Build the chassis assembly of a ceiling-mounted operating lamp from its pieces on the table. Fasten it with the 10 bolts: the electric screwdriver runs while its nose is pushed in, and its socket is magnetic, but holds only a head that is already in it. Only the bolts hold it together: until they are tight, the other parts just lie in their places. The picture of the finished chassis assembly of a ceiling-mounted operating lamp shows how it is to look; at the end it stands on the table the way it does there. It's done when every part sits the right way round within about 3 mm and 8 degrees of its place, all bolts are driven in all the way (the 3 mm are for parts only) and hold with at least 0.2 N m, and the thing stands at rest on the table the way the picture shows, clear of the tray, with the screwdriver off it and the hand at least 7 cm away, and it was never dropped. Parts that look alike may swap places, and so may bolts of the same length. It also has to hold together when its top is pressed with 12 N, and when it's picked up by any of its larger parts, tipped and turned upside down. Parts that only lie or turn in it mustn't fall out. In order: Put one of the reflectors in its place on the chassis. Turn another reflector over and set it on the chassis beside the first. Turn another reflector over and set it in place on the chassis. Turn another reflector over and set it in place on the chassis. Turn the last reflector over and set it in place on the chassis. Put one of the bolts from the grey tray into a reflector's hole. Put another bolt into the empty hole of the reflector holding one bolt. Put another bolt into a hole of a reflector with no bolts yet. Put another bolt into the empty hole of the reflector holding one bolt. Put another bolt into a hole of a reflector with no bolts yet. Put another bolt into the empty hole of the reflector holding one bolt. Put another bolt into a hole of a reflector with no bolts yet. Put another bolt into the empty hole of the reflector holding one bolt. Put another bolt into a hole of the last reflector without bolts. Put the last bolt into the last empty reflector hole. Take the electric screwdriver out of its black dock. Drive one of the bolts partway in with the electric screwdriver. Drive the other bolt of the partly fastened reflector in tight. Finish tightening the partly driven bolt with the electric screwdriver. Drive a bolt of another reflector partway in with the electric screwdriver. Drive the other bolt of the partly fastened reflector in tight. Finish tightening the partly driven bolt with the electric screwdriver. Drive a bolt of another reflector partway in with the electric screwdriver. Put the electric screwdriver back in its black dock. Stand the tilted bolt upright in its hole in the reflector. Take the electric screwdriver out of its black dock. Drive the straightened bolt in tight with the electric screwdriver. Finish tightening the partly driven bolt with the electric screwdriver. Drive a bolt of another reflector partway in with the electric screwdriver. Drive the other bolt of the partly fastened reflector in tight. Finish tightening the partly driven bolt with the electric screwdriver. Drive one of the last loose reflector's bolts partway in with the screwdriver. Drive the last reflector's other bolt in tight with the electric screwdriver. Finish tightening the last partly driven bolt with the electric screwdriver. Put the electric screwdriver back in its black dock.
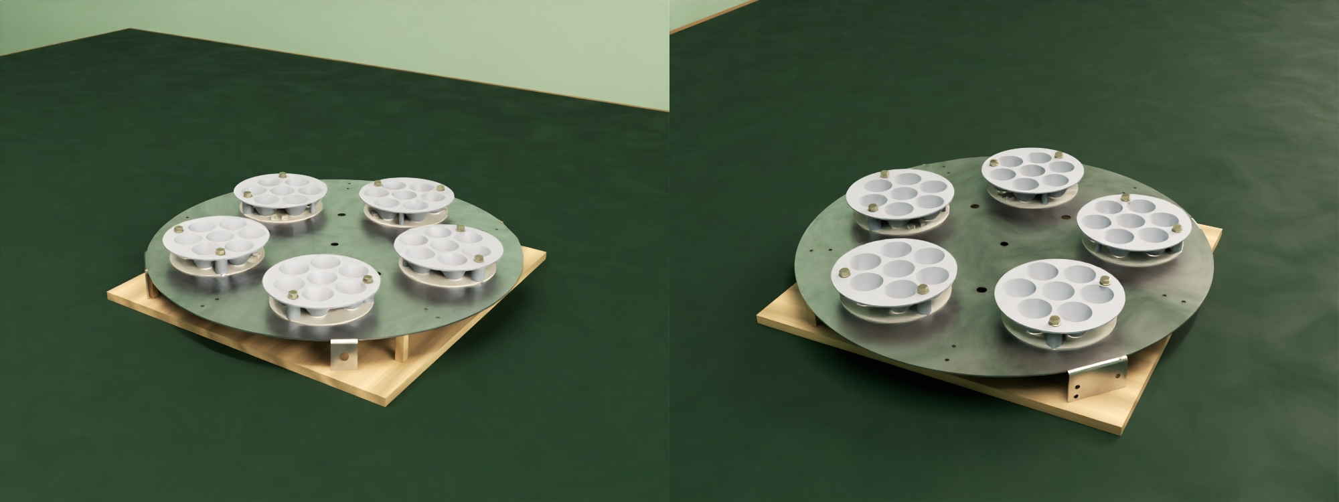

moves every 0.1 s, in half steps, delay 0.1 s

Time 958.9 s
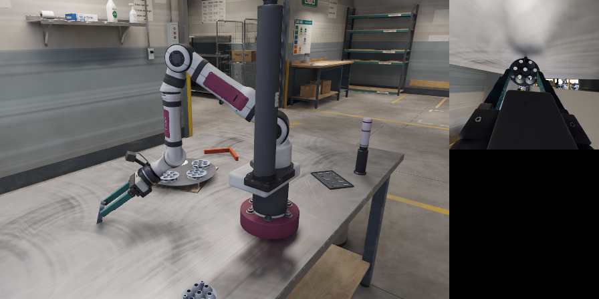C519 R414615454419555478527500404057

R500508498
R508506501
R518506504
R523508507
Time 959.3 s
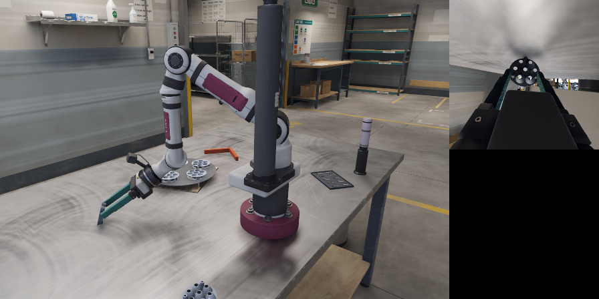C519 R415616454419554478526500404057

R525510507
R524512505
R520514505
R518516504
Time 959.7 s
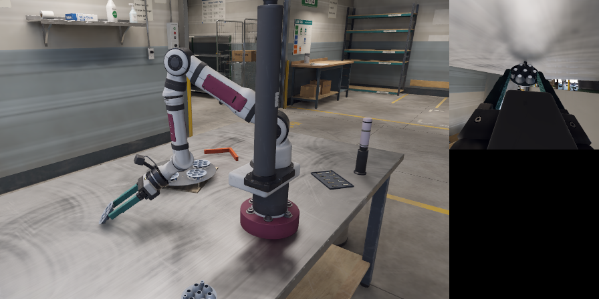C519 R420618456419554478526500403057

R516518504
R514518502
R512518502
R508516501
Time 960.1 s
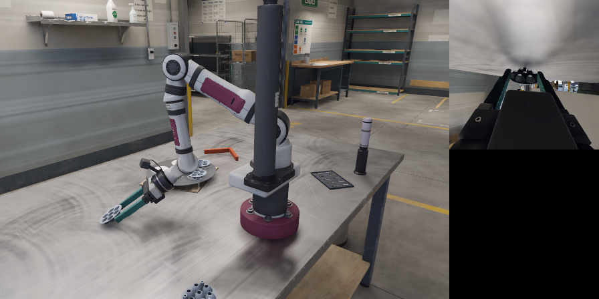C519 R423621456419554478526500403057

R506516501
R504514501
R504510501500500500514
R502504500500500500505
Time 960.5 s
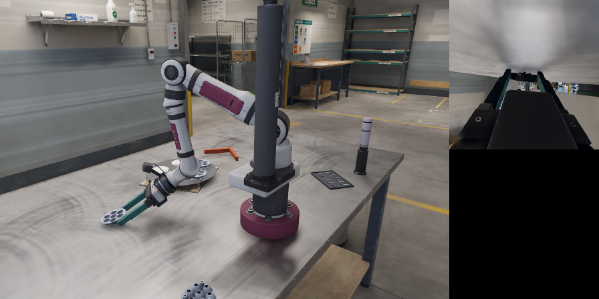C519 R424624457419554478526500403057

hold
R500500500500498498497
hold
R500500500500500500500
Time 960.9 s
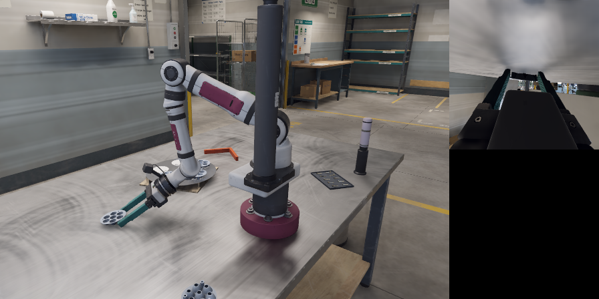C519 R425624457419555477527500404060

hold
R506500501
R512500504500500500520
R516500504
R514500504
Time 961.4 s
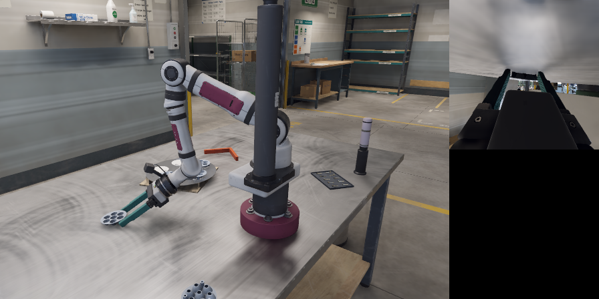C519 R426624457419555477527500404060

hold
hold
R500500500
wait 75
R500494500
R500488500
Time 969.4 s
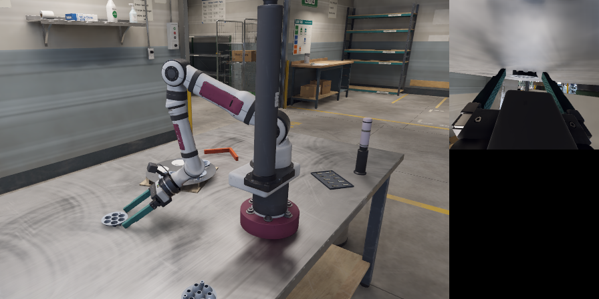C519 R428624458419555477527500404080

R500480500500498498500
R498476498501492494500
R495474493504484488500
R491476491507476481500
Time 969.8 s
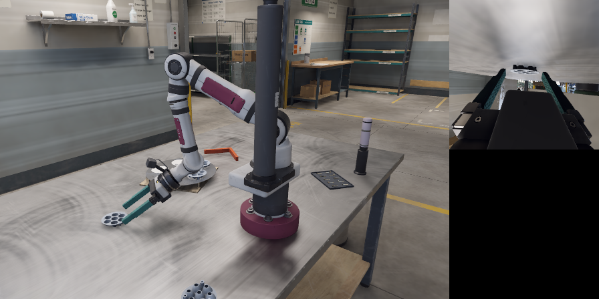C519 R428620457421556476529500404080

R491484489509468475500
R491490489514462472500
R491492491518462472500
R493494495520466474500
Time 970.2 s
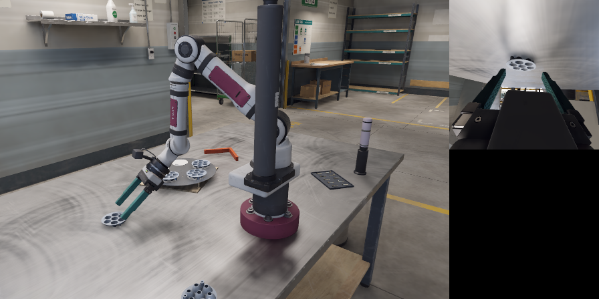C519 R426617455438570464550499413080

R492498499521472477500
R492500499521474479500
R494498497521478483500
R496498497519480482500
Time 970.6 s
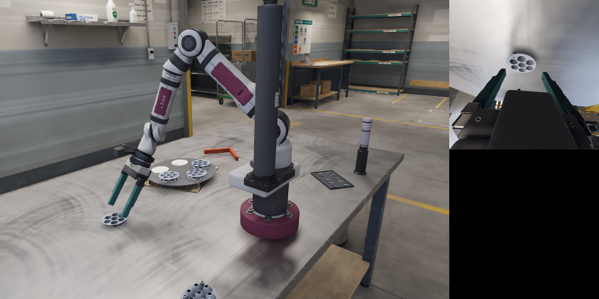C519 R424616454460585465568502427080

R496500499519480482500
R498500500521480483500
R498500500525480481500
R498502502527478479500
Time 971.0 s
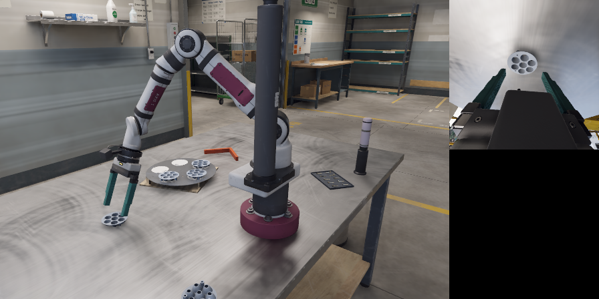C519 R423616454476593473579503439080

R497504504529478478500
R495508505529480480500
R495514505524482483500
R497518504518486486500
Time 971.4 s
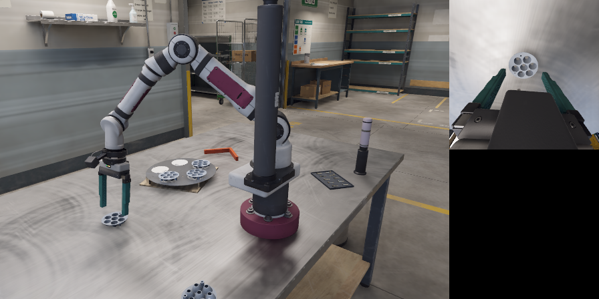C519 R422617455494599491588501452080

R500520502511492491500
R500518502
hold
R500502500
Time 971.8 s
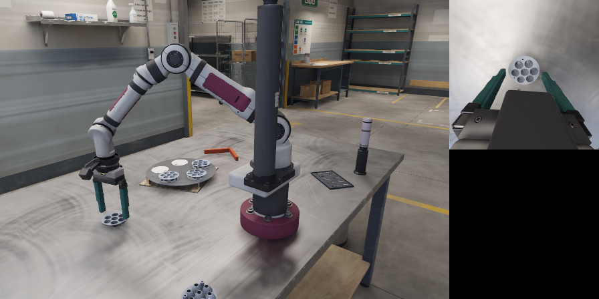C519 R422621455501600500591499458080

hold
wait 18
R500502500
R500506500
R500508500
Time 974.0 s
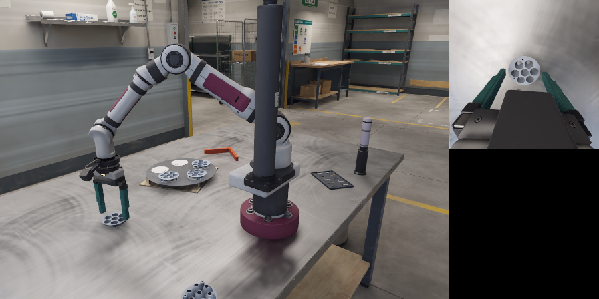C519 R422621455501600500591499458080

R500512500
R500516500
R500516500
R500512500500500500491
